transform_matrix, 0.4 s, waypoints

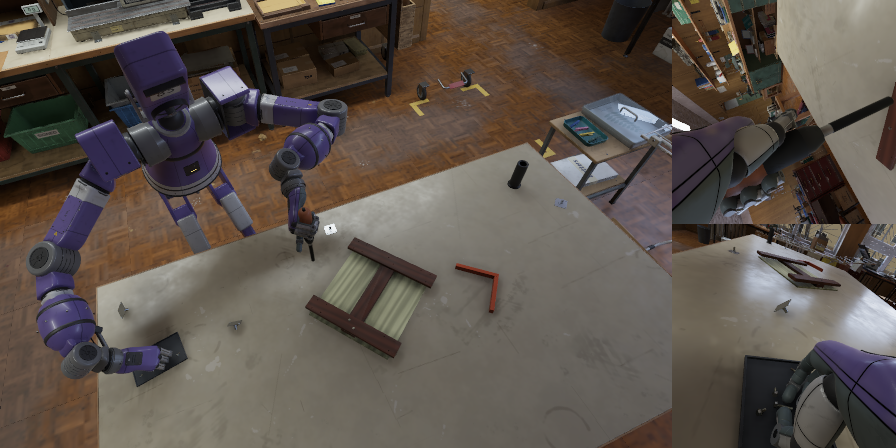R 479 -372 0, -19 11 -97, 51 86 0, 0, tips 17 36 106, 18 58 108, 6 44 74, -10 40 66. L 624 151 311, 85 40 -33, -39 92 10, 0, tips 65 -96 78, 21 -30 74, 5 -26 66, -11 -25 62. Base. Camera 1135 -140 1119, -52 33 -79, 59 80 -5
right matrix: -0.835 0.514 -0.194 0.479 0.502 0.858 0.111 -0.372 0.223 -0.005 -0.975 0.000; gripper: 0.000; thumb: 0.017 0.036 0.106; index: 0.018 0.058 0.108; middle: 0.006 0.044 0.074; ring: -0.010 0.040 0.066
left matrix: -0.344 -0.388 0.855 0.624 -0.047 0.917 0.397 0.151 -0.938 0.097 -0.334 0.311; gripper: 0.000; thumb: 0.065 -0.096 0.078; index: 0.021 -0.030 0.074; middle: 0.005 -0.026 0.066; ring: -0.011 -0.025 0.062
base: 0.000 0.000 0.000

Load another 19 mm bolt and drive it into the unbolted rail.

right matrix: -0.835 0.514 -0.194 0.477 0.502 0.858 0.111 -0.372 0.223 -0.005 -0.975 -0.003; thumb: 0.018 0.035 0.106
left matrix: -0.348 -0.388 0.853 0.623 -0.049 0.917 0.397 0.151 -0.936 0.096 -0.338 0.312; thumb: 0.065 -0.096 0.079; index: 0.021 -0.030 0.070; middle: 0.005 -0.029 0.061; ring: -0.011 -0.029 0.057
